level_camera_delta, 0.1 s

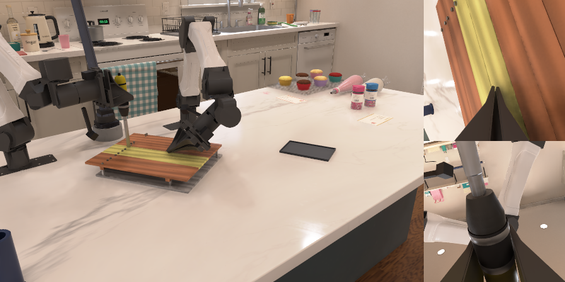R -251 259 1005, 74 -3 67, -67 1 74, 31. L -128 395 936, -73 61 -30, 57 79 23, 2. Camera 1209, -1 37 93, 100 3 0

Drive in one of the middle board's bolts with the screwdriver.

R500500500500500500490 L500500500500500500500
